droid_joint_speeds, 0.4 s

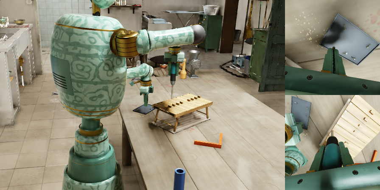R joints 104 32 -106 100 -113 94 -7, 472 -139 1030, 0 -1 -100, 70 -71 1, 31. L joints 32 2 -50 87 66 -126 39, 402 6 816, 3 -3 -100, 83 56 1, 2. Torso joints 377. Base. Camera -815 -1275 1507, 64 69 -34, 74 -67 2

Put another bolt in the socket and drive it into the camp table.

[0.00, 0.00, 0.00, 0.00, 0.00, 0.00, 0.00, 1.00, 0.12, -0.08, -0.38, 0.44, 0.06, -0.04, -0.76, 0.97, 0.000, 0.000, 0.000, 0.000]
